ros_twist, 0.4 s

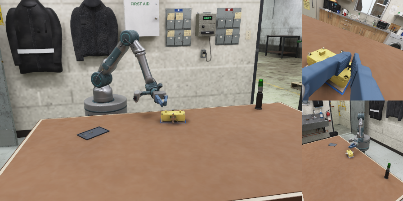R 274 579 103, 78 59 -19, 61 -79 2, 6. Base. Camera 1638 1038 550, -89 -35 -28, -36 93 -2

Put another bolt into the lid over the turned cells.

twist: {linear: {x: -0.003, y: -0.004, z: -0.016}, angular: {x: 0.00, y: 0.00, z: 0.00}}
gripper: {position: 0.000}
cmd_vel: {linear: {x: 0.000, y: 0.000}, angular: {z: 0.000}}
